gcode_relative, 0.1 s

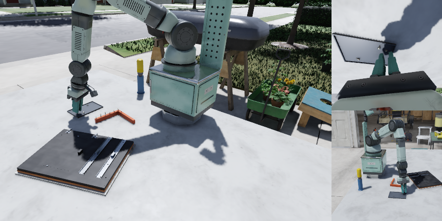R 332 -382 33, 10 -25 -96, 92 39 -1, 13. Camera 778 489 527, -70 -53 -48, -61 79 3

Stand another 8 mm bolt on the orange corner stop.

G91 G1 X-0.1 Y0.5 Z-1.6 A-2.4 B-1.2 C1.0 S13.4
